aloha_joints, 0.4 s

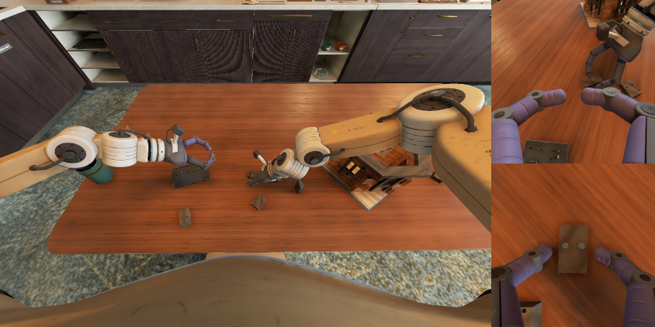R joints 86 13 -121 97 -32 -26 -151, 424 -40 22, 35 35 -87, 71 -70 0, 48, tips 0 -32 146, 0 32 146. L joints 53 54 -66 117 -33 -5 157, 421 105 178, 36 -79 -50, -91 -42 0, 14, tips 0 16 130, 0 -15 130. Torso joints 488. Base. Head 0 55. Camera 95 1 586, 57 0 -82, 0 -100 0
[0.931, 0.943, -1.145, 2.035, -0.578, -0.094, 2.741, 0.11, 0.000, 0.016, 0.130, 0.000, -0.015, 0.130, 1.495, 0.226, -2.117, 1.687, -0.560, -0.450, -2.636, 0.38, 0.000, -0.032, 0.146, 0.000, 0.032, 0.146, 0.488, 0.000, 0.000, 0.000, 0.000, 0.961]

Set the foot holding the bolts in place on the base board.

[0.931, 0.943, -1.145, 2.035, -0.577, -0.093, 2.740, 0.11, 0.000, 0.016, 0.130, 0.000, -0.015, 0.130, 1.482, 0.217, -2.121, 1.663, -0.546, -0.447, -2.649, 0.35, 0.000, -0.028, 0.146, 0.000, 0.028, 0.146, 0.488, 0.000, 0.000, 0.000, 0.001, 0.961]
